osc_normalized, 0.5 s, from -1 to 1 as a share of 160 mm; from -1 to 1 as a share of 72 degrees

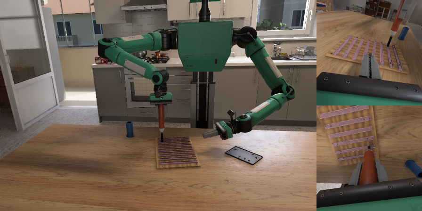R 492 -222 165, -2 -1 -100, 21 -98 0, 29. L 534 7 80, 28 -93 -22, -96 -29 1, 2. Base. Camera 1617 -32 606, -93 -17 -32, -17 99 -4

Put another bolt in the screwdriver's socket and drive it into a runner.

[0.000, 0.000, 0.000, 0.000, 0.000, 0.000, 1.00, 0.003, -0.009, 0.002, -0.004, -0.002, 0.002, 1.00, 0.000, 0.000, 0.000]
